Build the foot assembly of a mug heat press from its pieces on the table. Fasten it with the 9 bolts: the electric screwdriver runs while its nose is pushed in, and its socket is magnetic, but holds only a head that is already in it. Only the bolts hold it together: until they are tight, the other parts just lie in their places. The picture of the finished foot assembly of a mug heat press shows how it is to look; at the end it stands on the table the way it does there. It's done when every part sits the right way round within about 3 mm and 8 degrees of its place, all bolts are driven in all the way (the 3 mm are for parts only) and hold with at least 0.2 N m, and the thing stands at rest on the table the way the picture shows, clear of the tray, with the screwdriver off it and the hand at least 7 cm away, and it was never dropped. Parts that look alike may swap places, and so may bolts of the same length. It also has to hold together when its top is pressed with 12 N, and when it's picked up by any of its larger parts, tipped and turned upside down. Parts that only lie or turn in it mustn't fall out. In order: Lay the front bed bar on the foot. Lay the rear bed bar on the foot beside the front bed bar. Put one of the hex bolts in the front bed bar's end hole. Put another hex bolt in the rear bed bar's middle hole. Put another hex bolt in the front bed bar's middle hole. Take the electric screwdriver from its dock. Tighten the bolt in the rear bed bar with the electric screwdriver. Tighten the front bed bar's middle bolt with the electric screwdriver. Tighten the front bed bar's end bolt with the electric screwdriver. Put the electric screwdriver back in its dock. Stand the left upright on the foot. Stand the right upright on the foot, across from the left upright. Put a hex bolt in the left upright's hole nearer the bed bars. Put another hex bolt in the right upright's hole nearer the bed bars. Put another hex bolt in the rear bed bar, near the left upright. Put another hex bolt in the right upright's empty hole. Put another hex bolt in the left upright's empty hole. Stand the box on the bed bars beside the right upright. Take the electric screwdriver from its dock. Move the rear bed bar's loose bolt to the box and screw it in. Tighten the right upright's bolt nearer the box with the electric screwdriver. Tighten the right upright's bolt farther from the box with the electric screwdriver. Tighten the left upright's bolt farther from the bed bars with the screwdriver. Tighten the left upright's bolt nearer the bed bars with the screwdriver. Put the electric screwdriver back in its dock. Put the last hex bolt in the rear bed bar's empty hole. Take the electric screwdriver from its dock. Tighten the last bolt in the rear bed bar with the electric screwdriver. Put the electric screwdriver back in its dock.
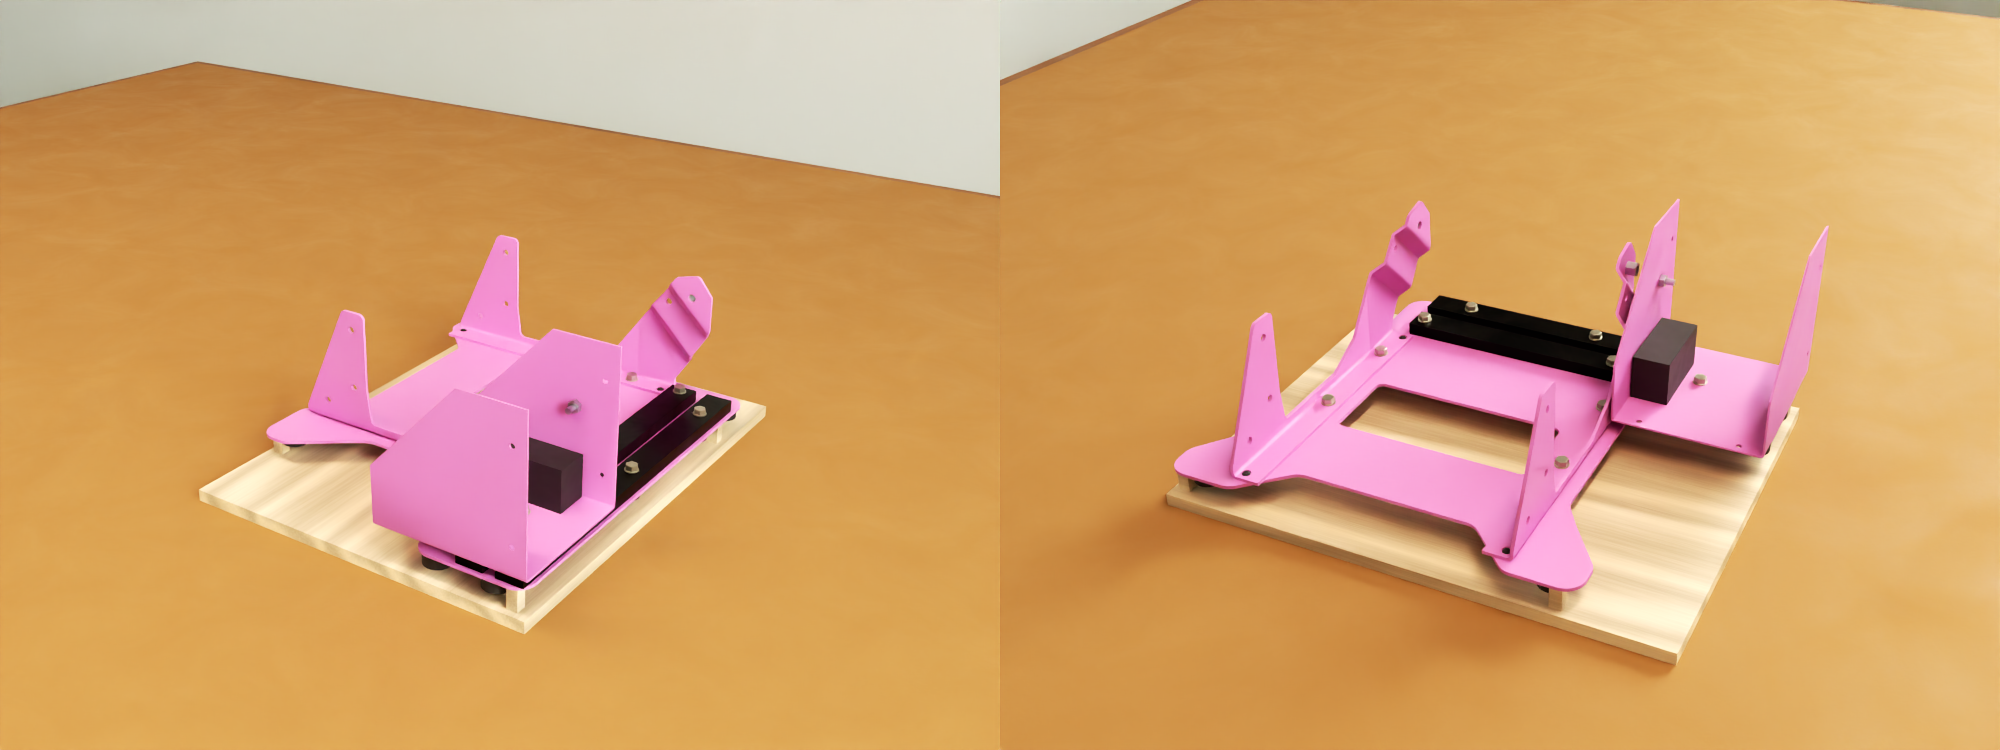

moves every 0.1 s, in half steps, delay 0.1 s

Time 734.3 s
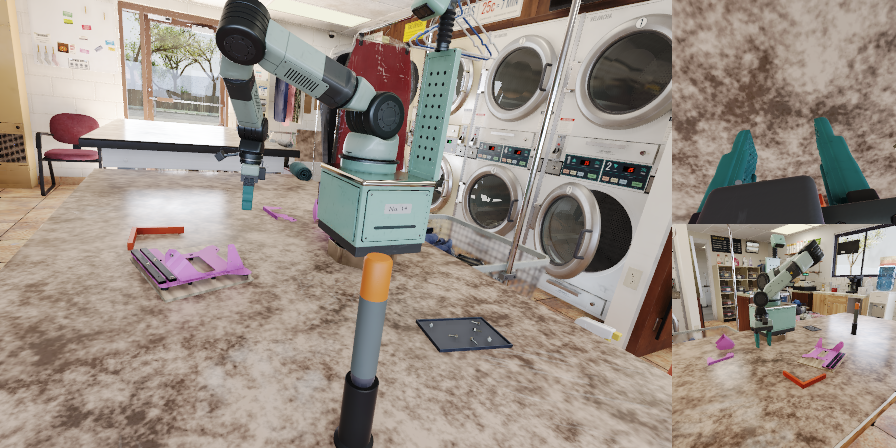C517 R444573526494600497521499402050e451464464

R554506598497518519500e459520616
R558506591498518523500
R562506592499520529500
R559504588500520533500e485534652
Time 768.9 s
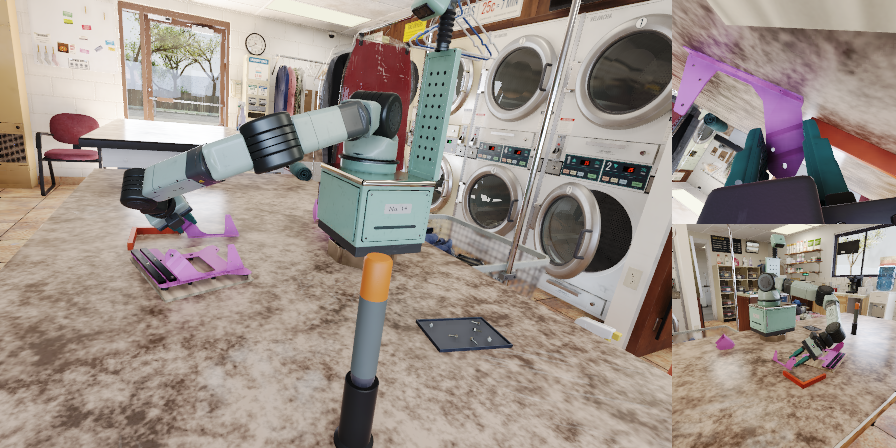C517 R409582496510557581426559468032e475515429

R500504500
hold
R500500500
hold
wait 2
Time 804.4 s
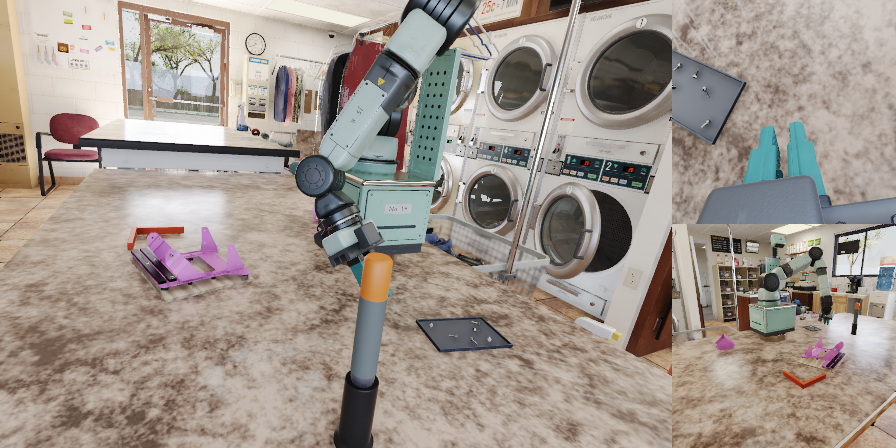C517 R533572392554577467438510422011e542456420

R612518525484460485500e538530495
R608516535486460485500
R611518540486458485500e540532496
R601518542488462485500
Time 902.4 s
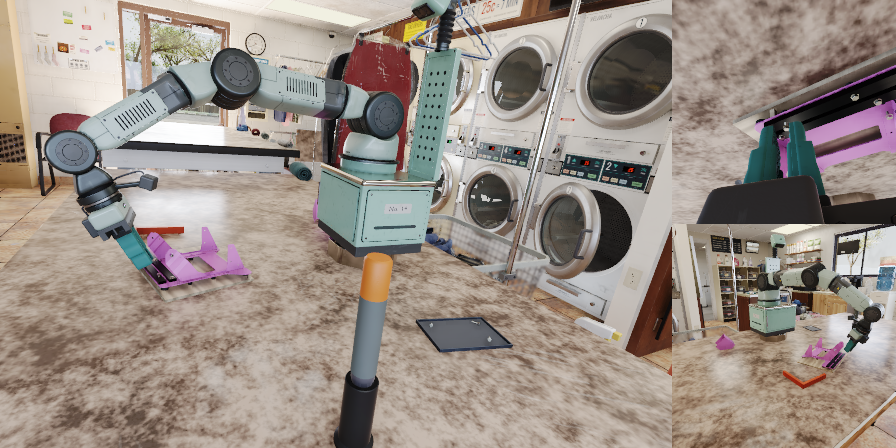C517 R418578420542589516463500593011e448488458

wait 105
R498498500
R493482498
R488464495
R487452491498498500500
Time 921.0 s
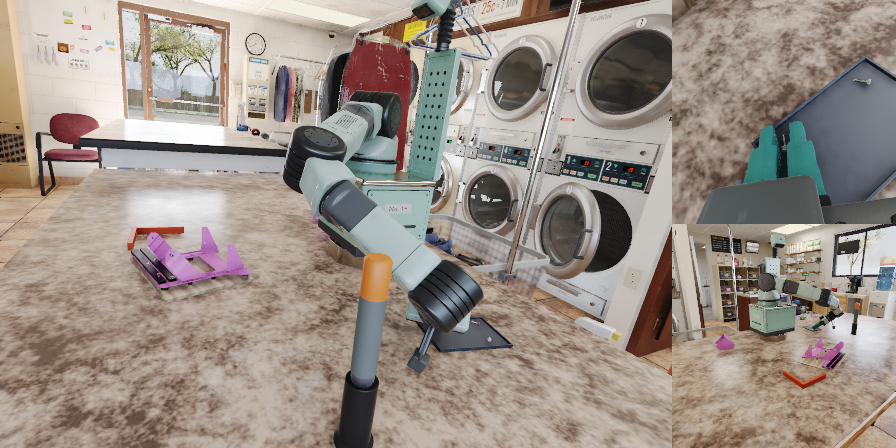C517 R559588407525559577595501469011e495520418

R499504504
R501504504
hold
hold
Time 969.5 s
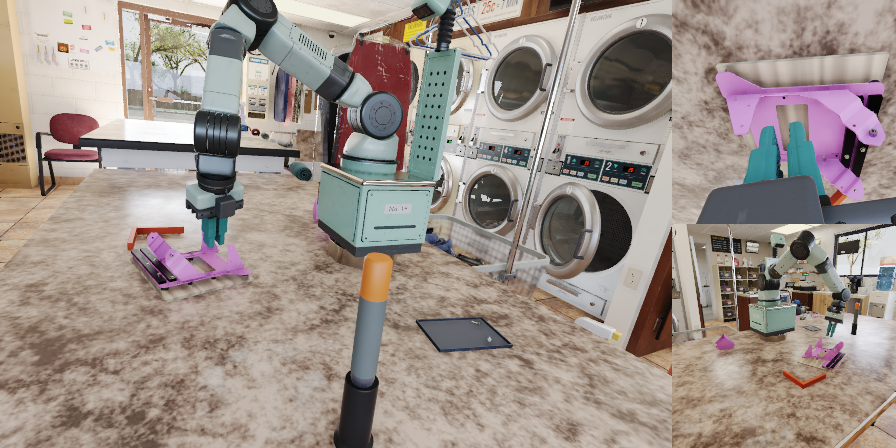C517 R450568429490596527434514426011e452455472

R589482428493462473500e500520475
R588488430495460472500
R587494437495460472500
R594496439497460472500
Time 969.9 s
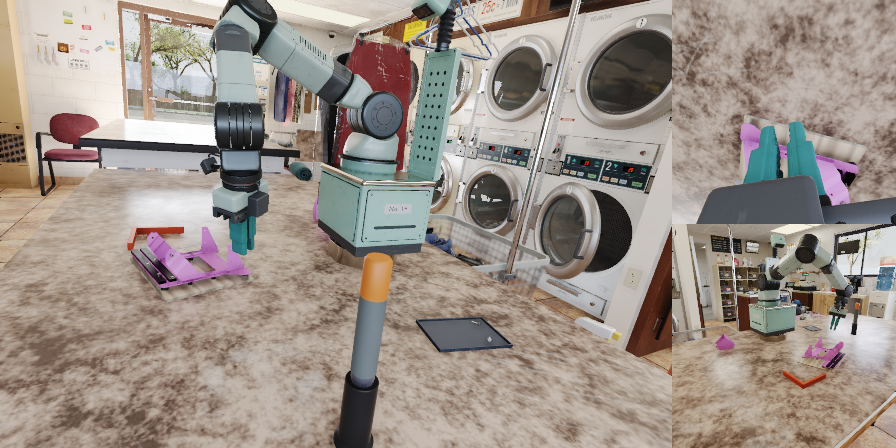C517 R468565414502598522461521411011e453458467

R597494444497460472500
R601494452499458471500e504544458
R599496459499460471500
R604498461501460471500
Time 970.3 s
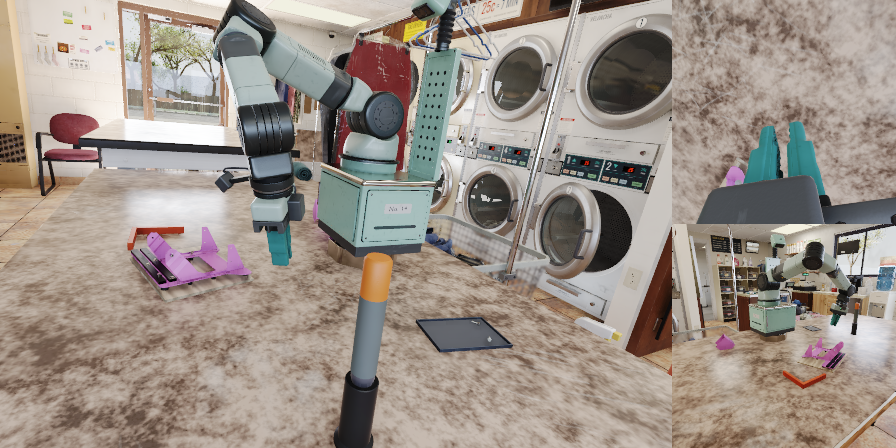C517 R488563404515596523493525403011e454465457

R606502463501460471500
R607506467503460470500
R608506469503460470500
R609510475503460472500e538564437
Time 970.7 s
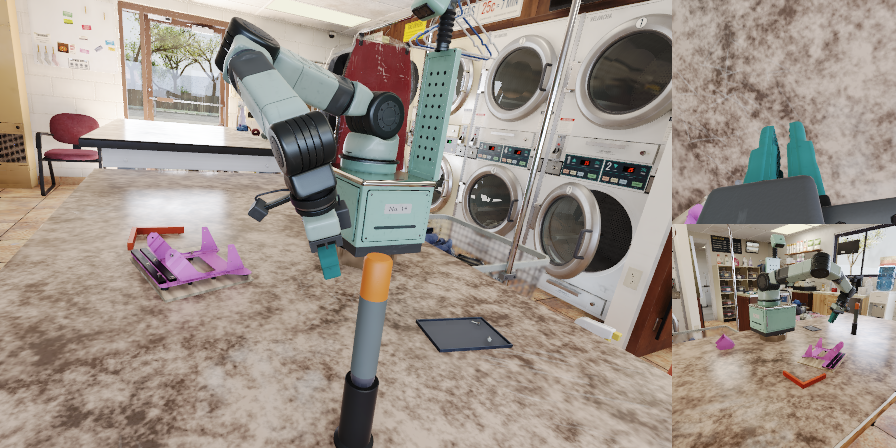C517 R510564396527591531526524406011e458476446

R609512481505462472500
R610514487508462473500
R611516489506464474500
R613518490508464473500
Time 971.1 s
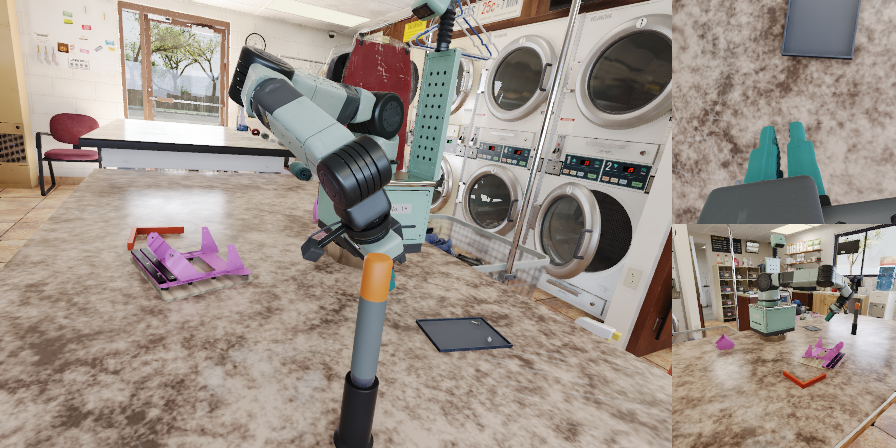C517 R533566393534583544555520419011e468488432

R606520494510466475500
R609522497510464475500e588568447
R603522501510466475500
R603524507511466477500
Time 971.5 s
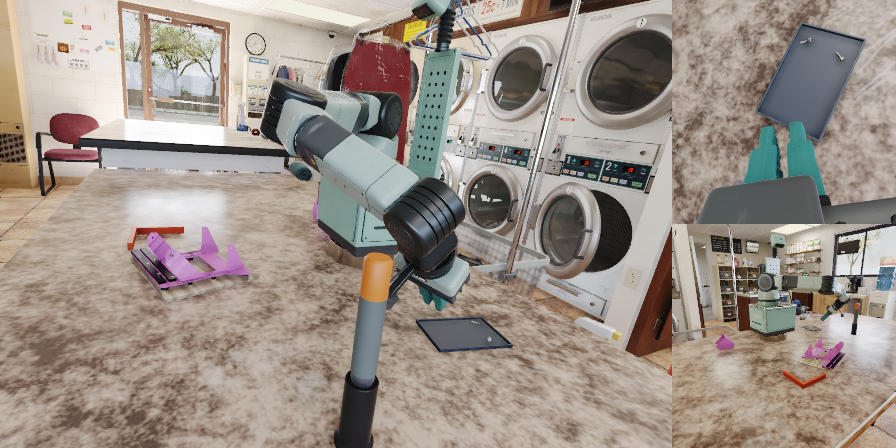C517 R556570392535573558577513437011e485501420

R600526512511468477500
R594530513511470479500
R580536515510476483500
R557536512507484488500
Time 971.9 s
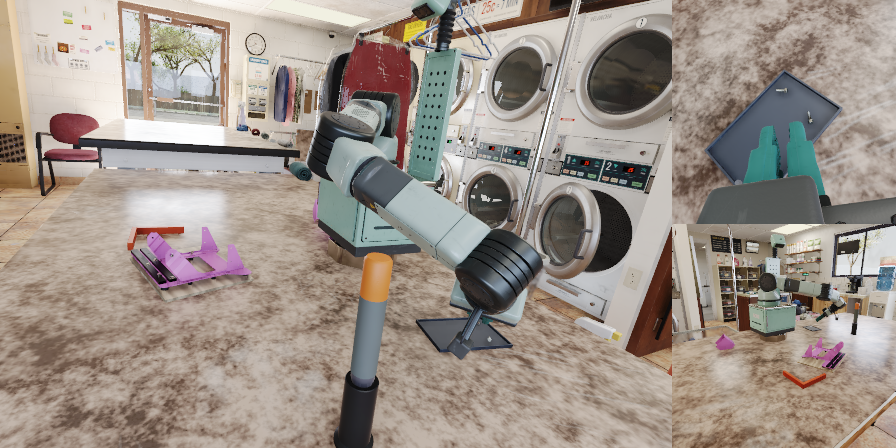C517 R576576394532562571590504457011e506512413

R535532510504490493500
R515518502
hold
R500502500500500500500
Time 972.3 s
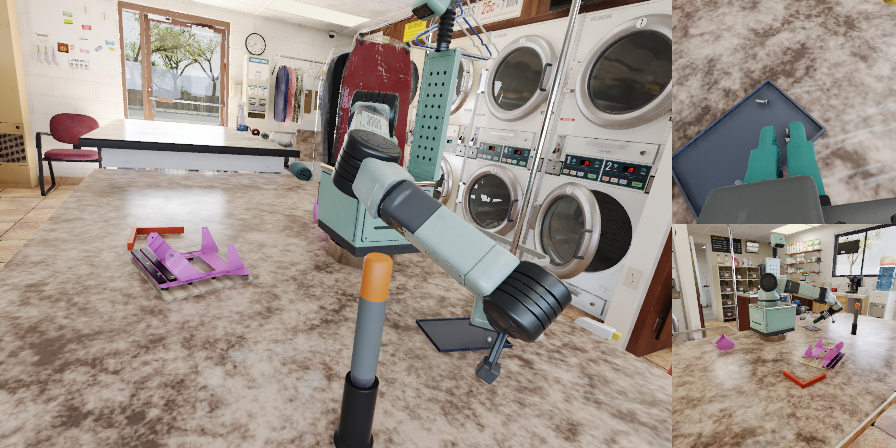C517 R582581396530559575593501463011e518519412

hold
R500500500
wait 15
R500502500
R504514507500502498500
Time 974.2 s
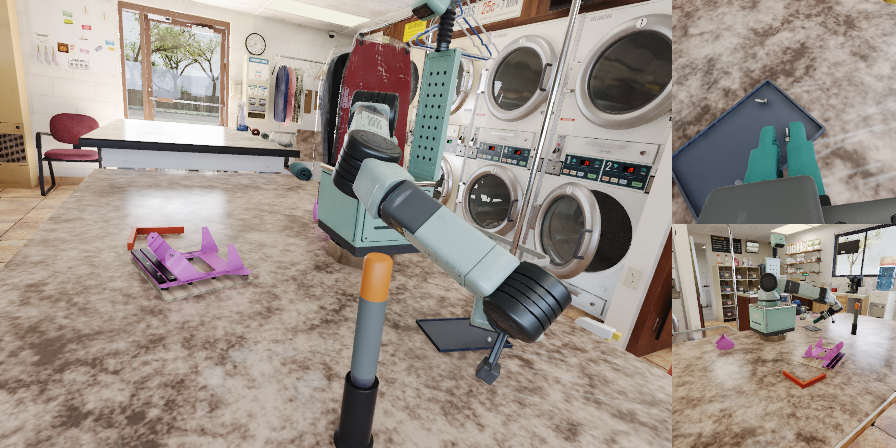C517 R582582396529559575593501463011e518519412

R507524513
R506524515500502500500
R503520514
R502514510
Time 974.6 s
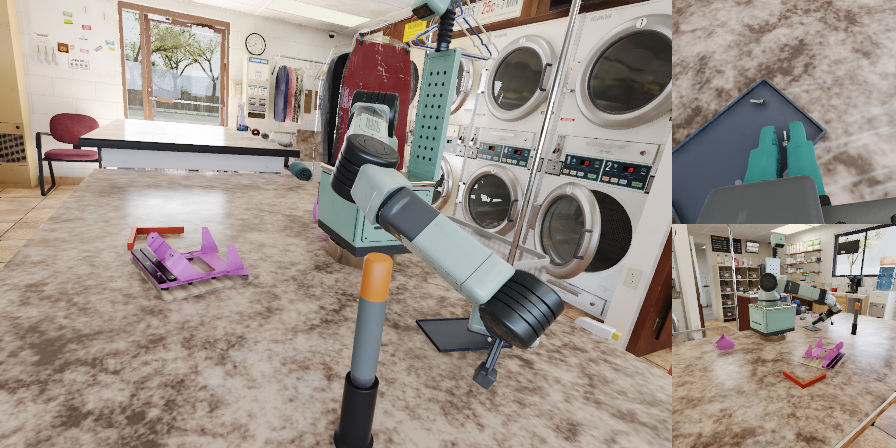C517 R583586398531559575592500462011e518521413

R501510506
R501506504e497510503
R500504502
R500504502
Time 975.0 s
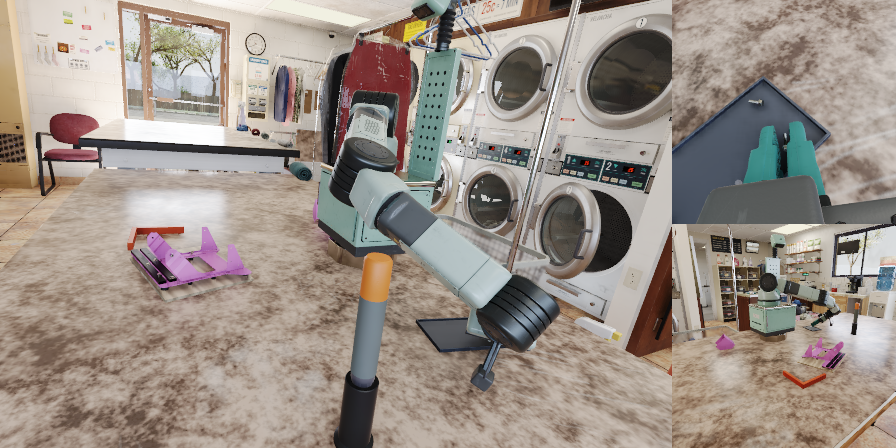C517 R584588400531559575592500462011e517522413

R500504502
R500504502
hold
R500500500500500500489
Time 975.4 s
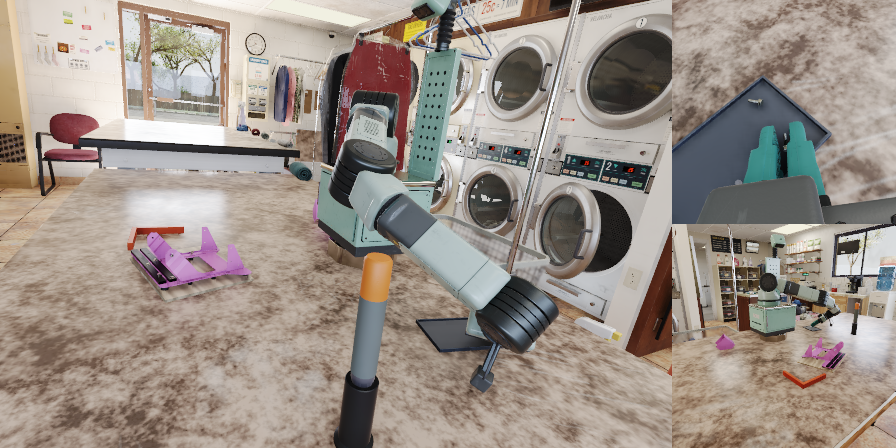C517 R584588400531559575592500462011e517523414

hold
R500500500
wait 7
R500500500500500500515
R500500500500500500507
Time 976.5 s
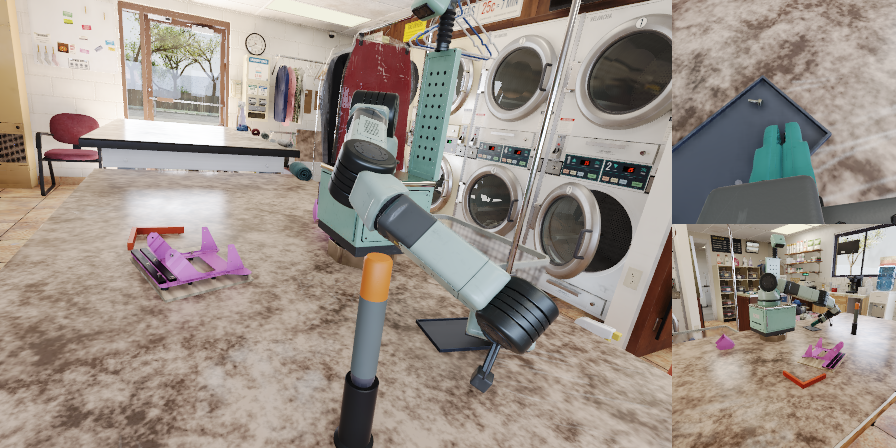C517 R584588400531559575592500462005e517523414

hold
hold
R500496498
R496486493
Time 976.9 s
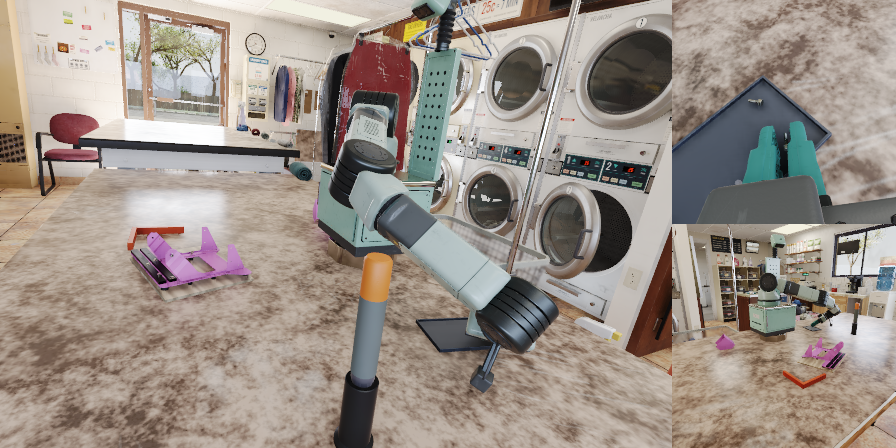C517 R584588400531559575592500462012e517523414

R494474485
R493464479
R493464479
R492470484
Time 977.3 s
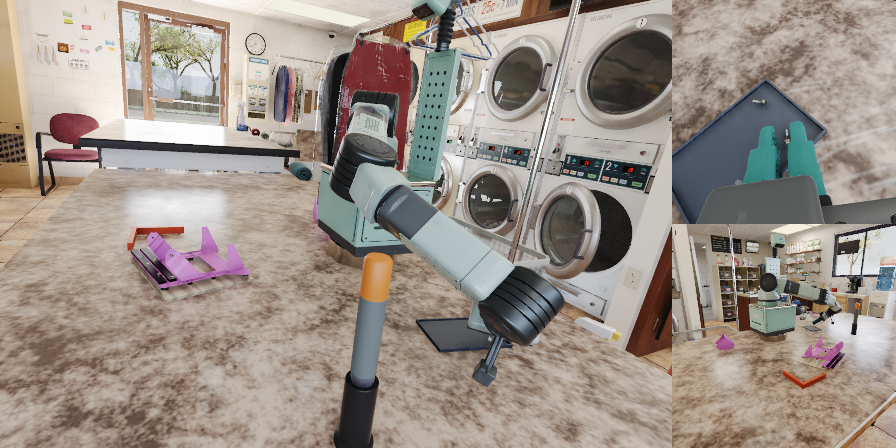C517 R583583397531559575592500462012e517521413

R493480487
hold
hold
hold
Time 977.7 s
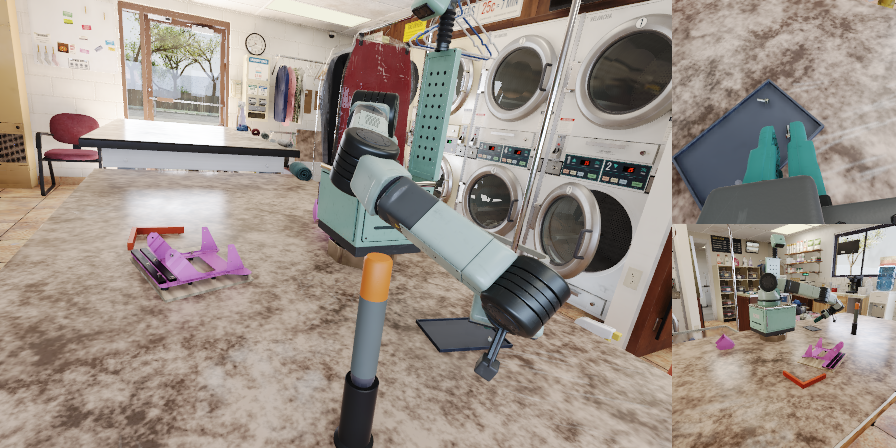C517 R581579394531559575592500462012e517518412

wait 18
R501502504
R502506508
R502512510
R504514507
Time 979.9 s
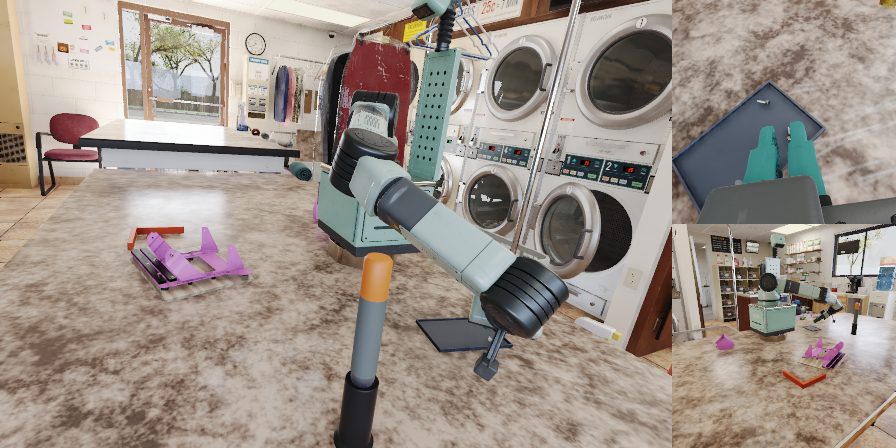C517 R582580396531559575592500462012e517518412

R503510503
hold
hold
hold
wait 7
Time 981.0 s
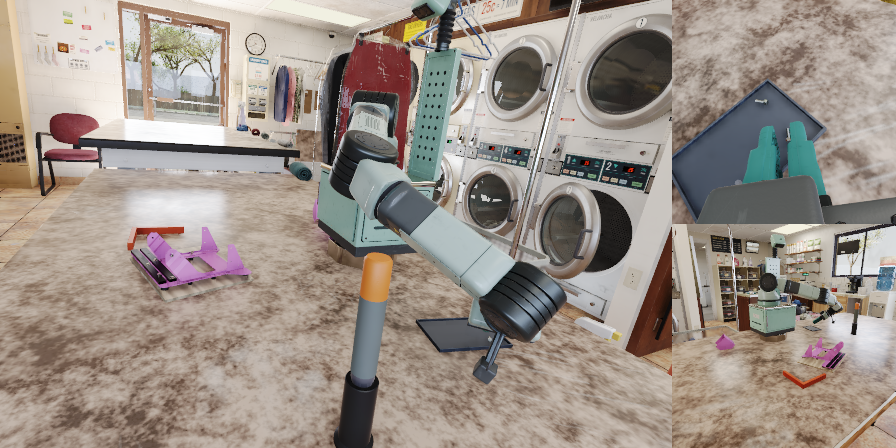C517 R582582396531559575592500462012e517519413

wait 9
R502512508
R506524515500498500500
R506526517
R505520511
R502514510
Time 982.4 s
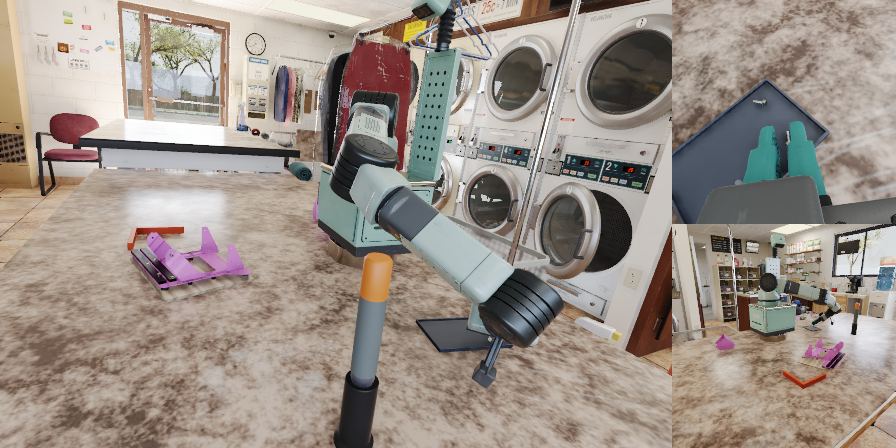C517 R583585399530559575593500463012e517521413

R504510507
R503506505
R503506503
R501504504
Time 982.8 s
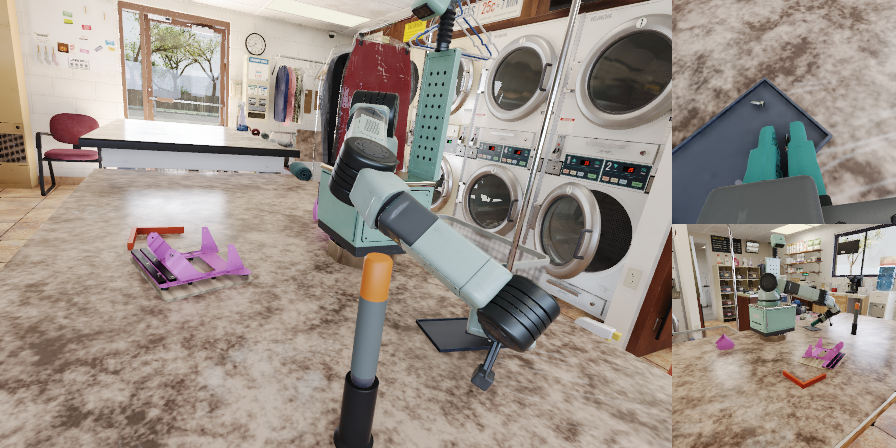C517 R584588400530559575593500463012e517522413

hold
hold
R500500500
R500500500500500500488
hold
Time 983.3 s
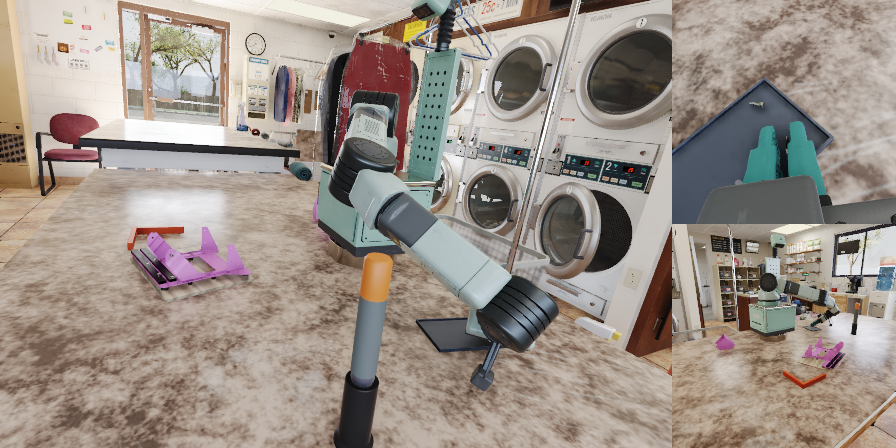C517 R584588401530559575593500463012e517523414

hold
hold
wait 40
R498490499
R494472500499502502500e481488499
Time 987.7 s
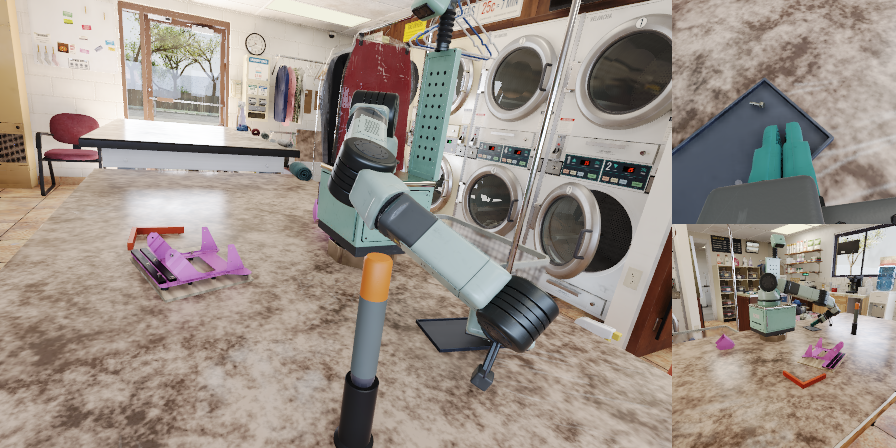C517 R584588401530559575593500463006e517523414

R478456495495508505500
R456450490492514510500
R430452485490522517500
R410458479487530524500
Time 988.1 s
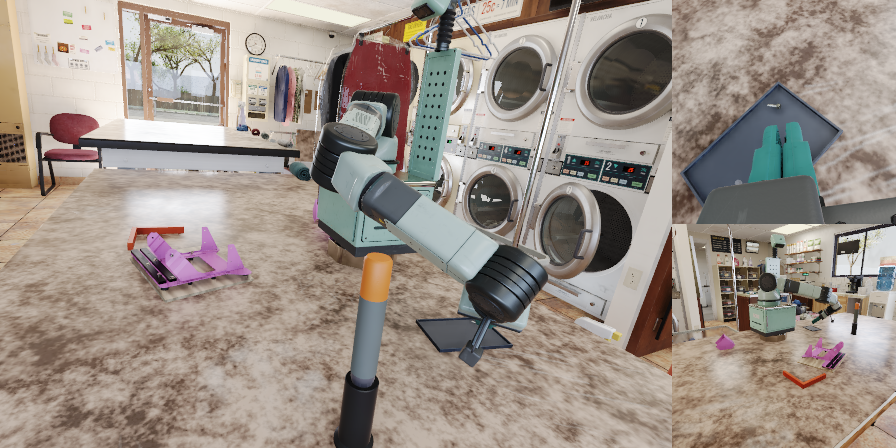C517 R578579399532564570590504456006e508517414

R398466478486534526500
R391470478486536526500e400436538
R388472481486538528500
R389476487487538530500
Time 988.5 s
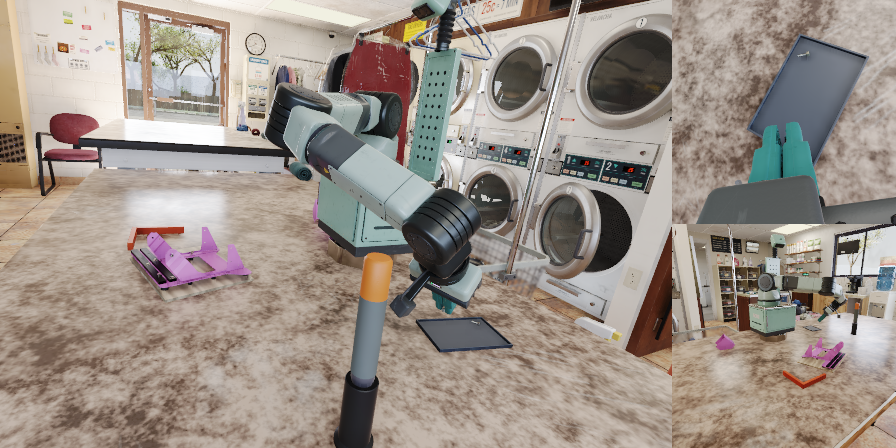C517 R556572395535576555574513435006e487503419

R386478492487538532500e424430552
R386484500489540530500
R386486506489542532500
R386490512492542533500
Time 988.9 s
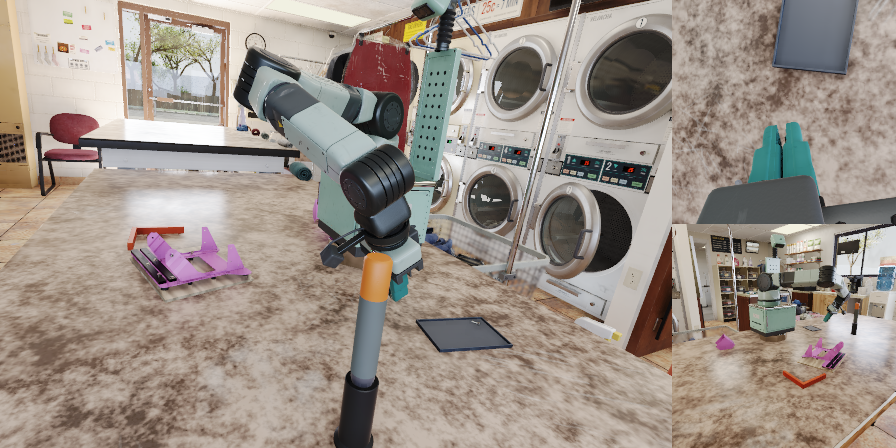C517 R533568393530587538549520415006e471489430

R387490516492542533500
R386492523494542533500e463436559
R388494524494542534500
R385498527496544534500
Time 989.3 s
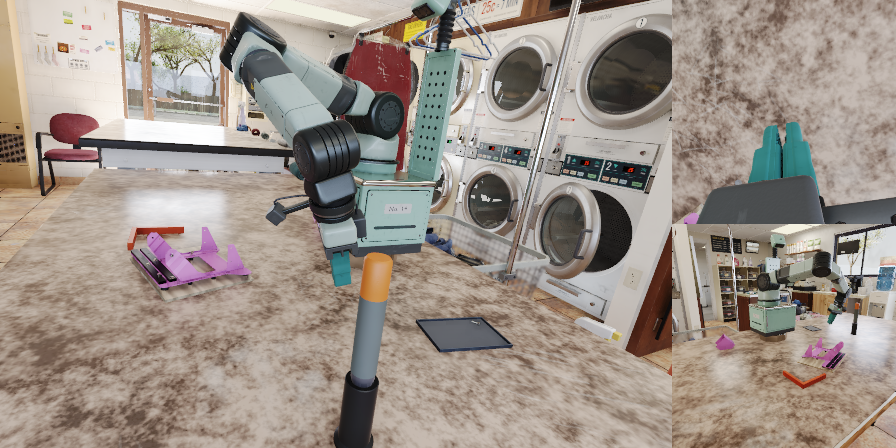C517 R510567397518595526516523404006e462474442

R383502534496544534500
R383504542498544533500e487454547
R389506549499544535500
R398510553501544535500
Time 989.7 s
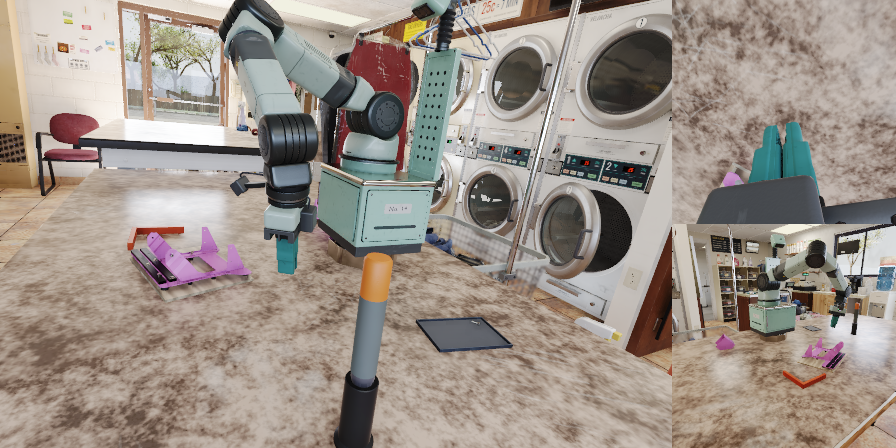C517 R486567404502598520480520404006e458463452

R400516562501544535500
R404520568503544534500e498478523
R408524571504542532500
R413528573504542532500
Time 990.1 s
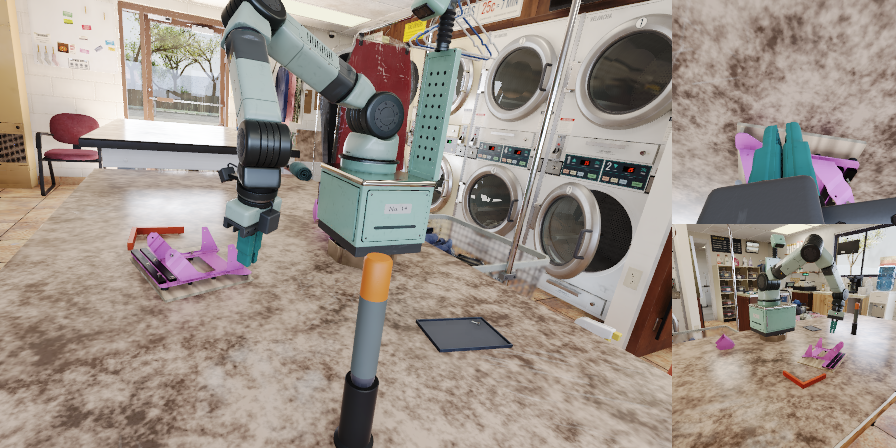C517 R465571417484596523447511416006e458456458

R424534567503536530500
R439542554504528524500e489522497
R456544540503518514500
R472542528502510508500
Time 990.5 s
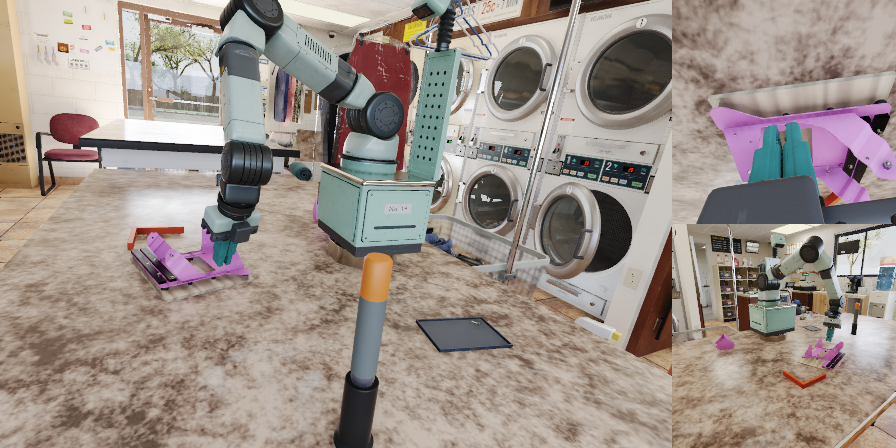C517 R450579430473591531427502432006e457458459

R487526514
R495514505
hold
R500500500
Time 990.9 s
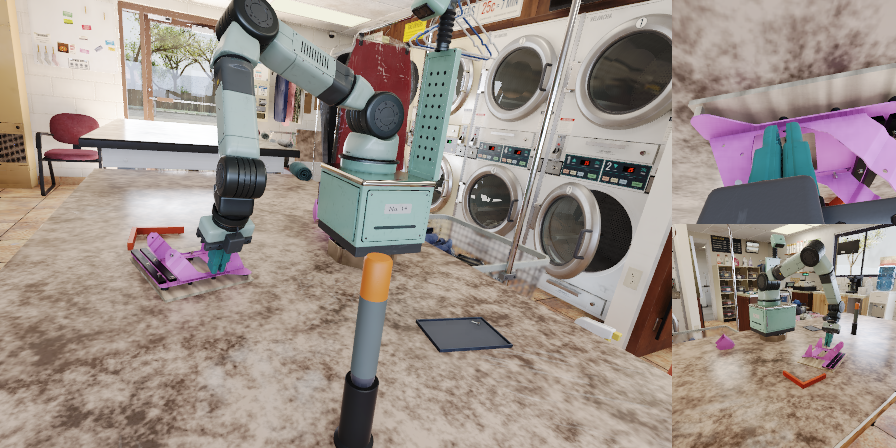C517 R448583433472591532425500433006e455462458

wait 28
R498502500
R498504500
hold
R500504502
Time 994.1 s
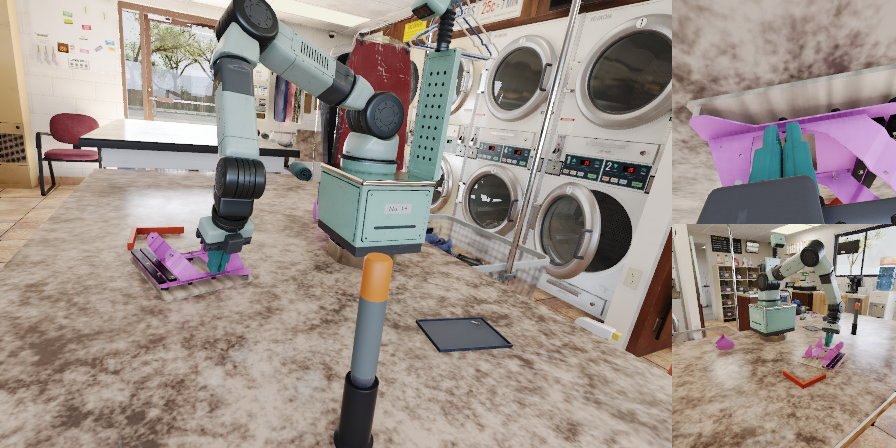C517 R447584433472591532426500433006e455462458

hold
hold
R500502500
hold
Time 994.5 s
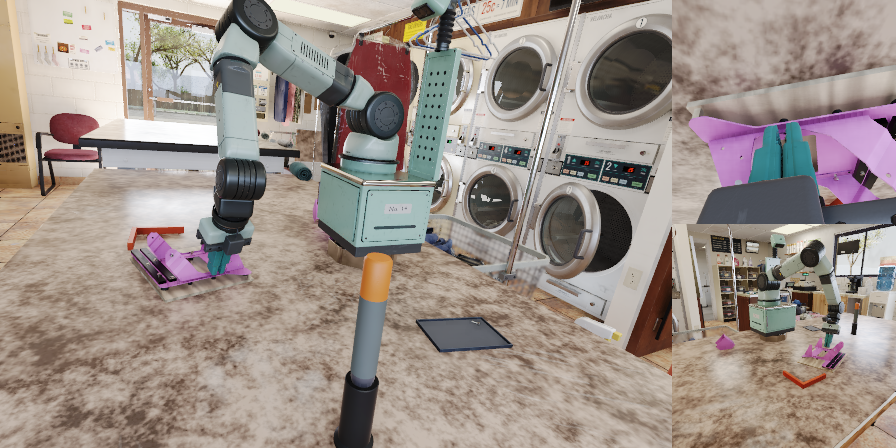C517 R447584433472591532426500433006e455463458

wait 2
R500502500
hold
R500504502
hold
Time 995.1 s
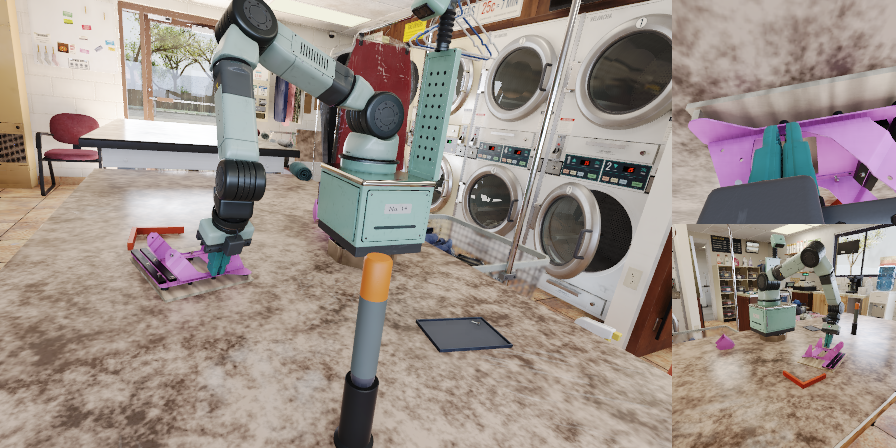C517 R447585433472591532426500433006e455463458

hold
R500502500
hold
R500502500
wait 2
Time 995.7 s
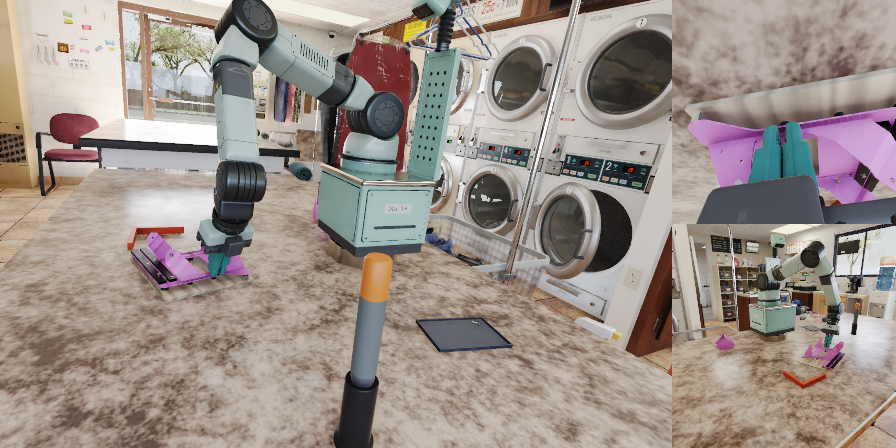C517 R447585433472591532426500433006e455463458

hold
hold
hold
hold
hold
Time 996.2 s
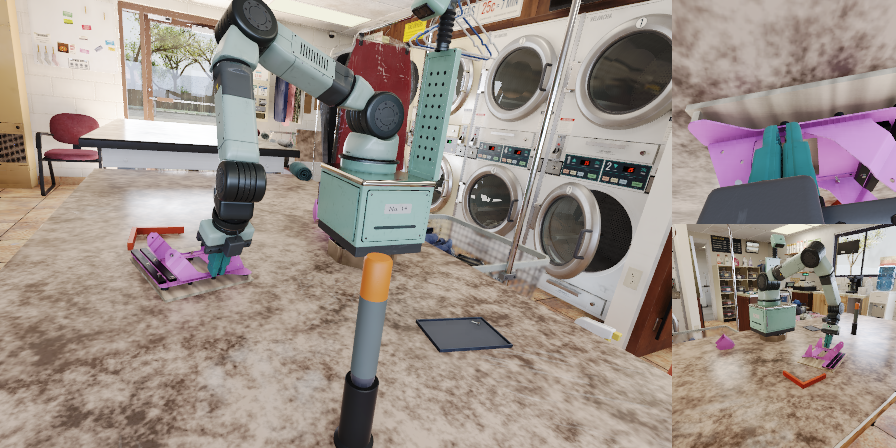C517 R447585433472591532426500433006e455463458

hold
hold
hold
hold
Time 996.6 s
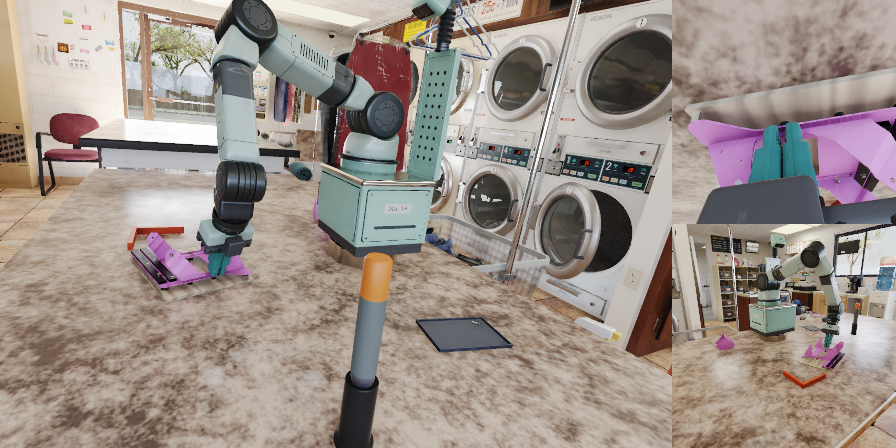C517 R447585433472591532426500433006e455463458

hold
hold
hold
hold
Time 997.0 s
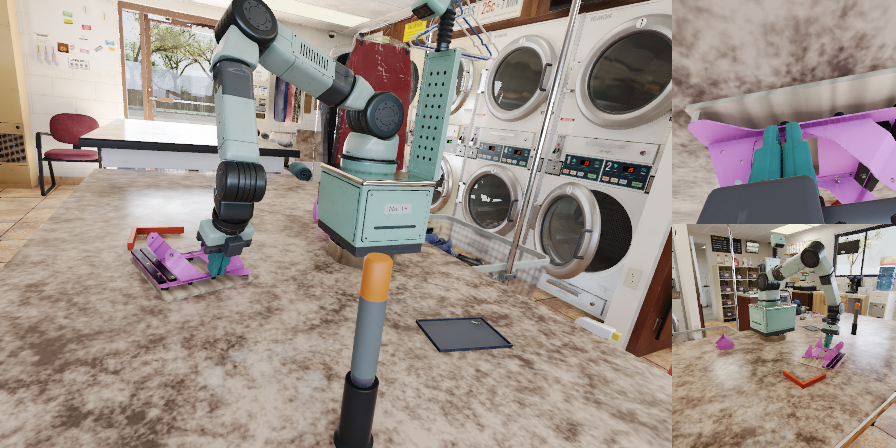C517 R447585433472591532426500433006e455463458

hold
hold
hold
hold
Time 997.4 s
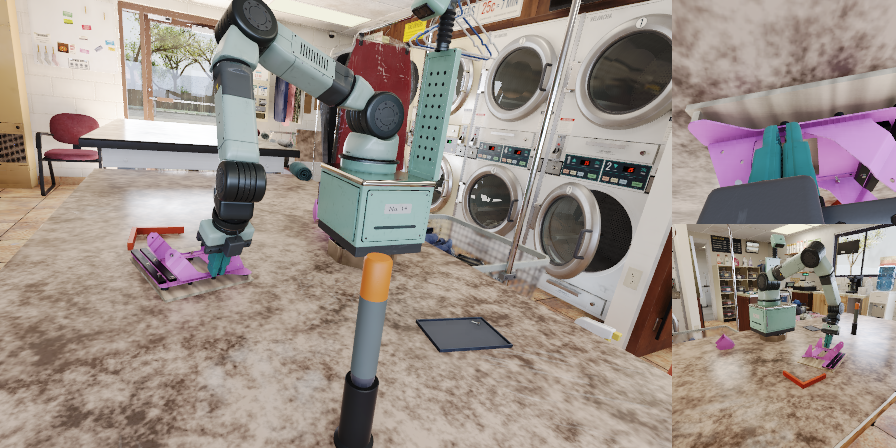C517 R447585433472591532426500433006e455463458

hold
hold
hold
hold
hold
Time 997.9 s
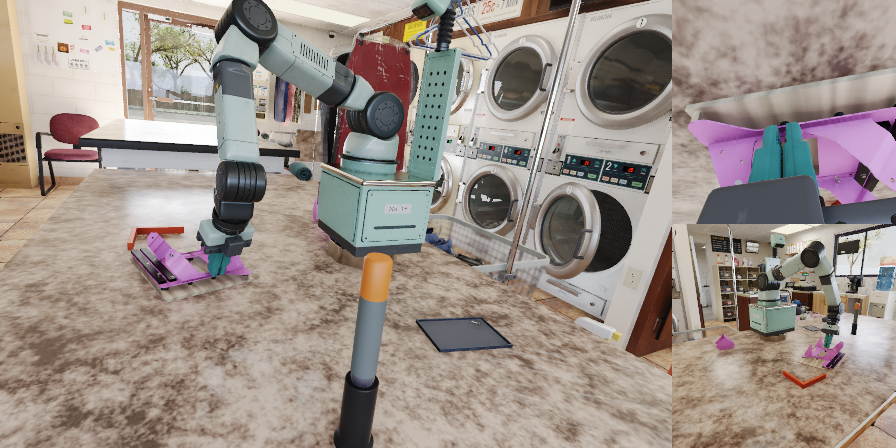C517 R447585433472591532426500433006e455463458

hold
hold
hold
hold
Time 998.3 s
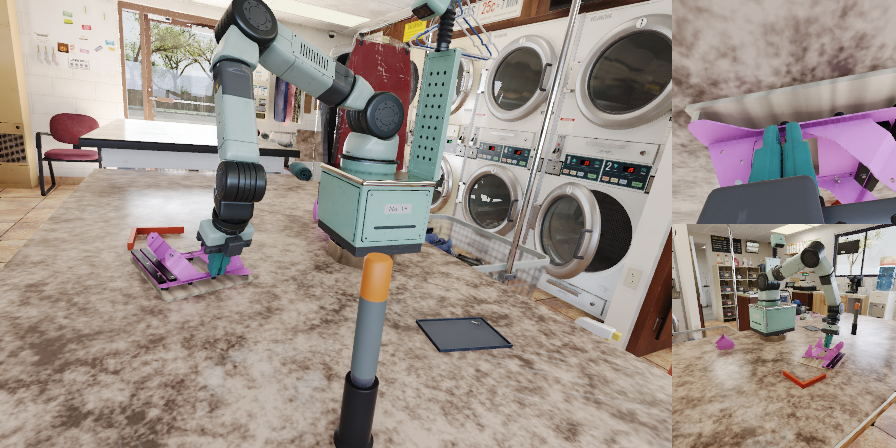C517 R447585433472591532426500433006e455463458

hold
hold
hold
hold
